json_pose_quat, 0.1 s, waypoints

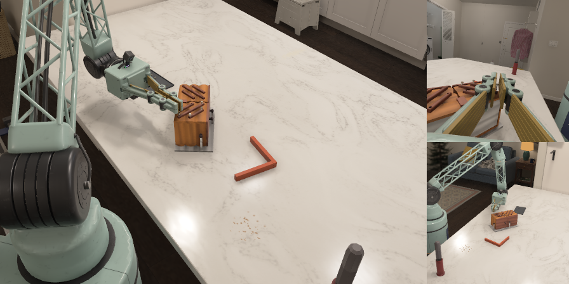R 513 -66 142, -45 -89 -3, -90 45 1, 6. Base. Camera -384 -426 822, 73 20 -65, 26 -97 0
{"arm": {"position": [0.513, -0.066, 0.142], "rotation": [0.594, 0.381, -0.608, 0.364], "gripper": 0.006}, "base": [0.000, 0.000, 0.000]}

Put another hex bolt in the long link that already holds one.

{"arm": {"position": [0.513, -0.066, 0.139], "gripper": 0.004}}
